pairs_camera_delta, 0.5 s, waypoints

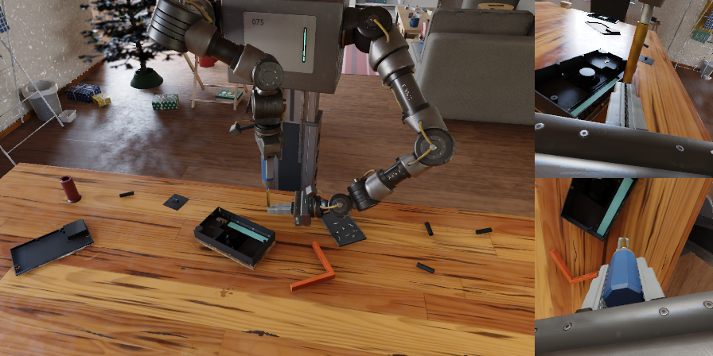R 1 -24 1076, 1 79 62, -23 -60 77, 34. L 14 98 1170, -98 7 20, 11 -62 78, 2. Base. Camera 892, -2 -78 -62

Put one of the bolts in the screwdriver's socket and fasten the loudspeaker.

R: position x=+0 y=-1 z=-1 rotation rx=-0.2 ry=-10.7 rz=-8.9 grip=-34 | L: position x=+0 y=-1 z=+0 rotation rx=+0.0 ry=-0.1 rz=+0.1 grip=-2 | base forward=+0 left=+0 turn_left=+0.0
